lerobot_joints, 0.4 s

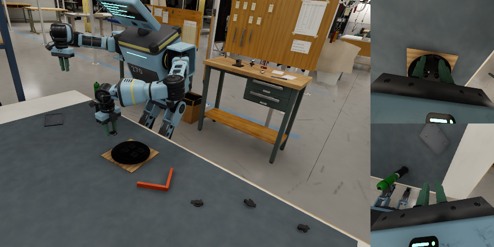R joints 114 58 -71 113 97 -106 26, 448 -292 1046, 0 1 -100, 49 -87 -1, 16. L joints 107 40 -93 93 89 -85 -33, 513 210 864, -11 -1 -99, -99 -6 11, 32. Torso joints 423. Base. Camera 1107 1060 1466, -73 -50 -47, -61 79 10
{"right_j1.pos": 114.0, "right_j2.pos": 58.2, "right_j3.pos": -71.5, "right_j4.pos": 112.9, "right_j5.pos": 97.3, "right_j6.pos": -106.2, "right_j7.pos": 26.5, "right_grip.pos": 15, "left_j1.pos": 107.1, "left_j2.pos": 39.5, "left_j3.pos": -93.5, "left_j4.pos": 92.8, "left_j5.pos": 88.8, "left_j6.pos": -84.8, "left_j7.pos": -33.0, "left_grip.pos": 30, "t1.pos": 423.5, "forward.pos": 0.0, "left.pos": 0.0, "turn_left.pos": 0.0}

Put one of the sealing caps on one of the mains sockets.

{"right_j1.pos": 114.3, "right_j2.pos": 58.1, "right_j3.pos": -71.3, "right_j4.pos": 112.9, "right_j5.pos": 97.4, "right_j6.pos": -106.4, "right_j7.pos": 26.5, "right_grip.pos": 15, "left_j1.pos": 107.0, "left_j2.pos": 47.9, "left_j3.pos": -94.3, "left_j4.pos": 93.1, "left_j5.pos": 90.8, "left_j6.pos": -85.6, "left_j7.pos": -55.9, "left_grip.pos": 20, "t1.pos": 422.2, "forward.pos": 0.0, "left.pos": 0.0, "turn_left.pos": 0.0}
